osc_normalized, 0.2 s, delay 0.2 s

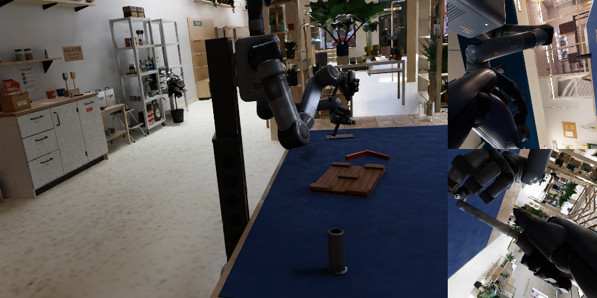R 482 80 318, 95 6 -31, -9 99 -10, 0, tips 68 95 79, 23 31 74, 6 27 64, -12 25 62. L 431 86 181, 52 -84 -14, 67 51 -55, 0, tips 17 -41 107, 24 -52 109, 6 -44 68, -13 -42 60. Base. Camera 38 -1691 576, -10 96 -25, 99 7 -11

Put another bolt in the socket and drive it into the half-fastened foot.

[0.000, 0.000, 0.000, 0.000, 0.000, 0.000, 1.00, 0.000, 0.000, 0.000, 0.000, 0.000, 0.000, 0.000, 0.000, 0.000, 0.000, 0.000, 0.000, 0.000, -0.015, 0.007, -0.019, -0.026, -0.003, 1.00, 0.000, 0.000, 0.000, 0.000, 0.000, 0.000, 0.000, 0.000, 0.000, 0.000, 0.000, 0.000, 0.000, 0.000, 0.000]
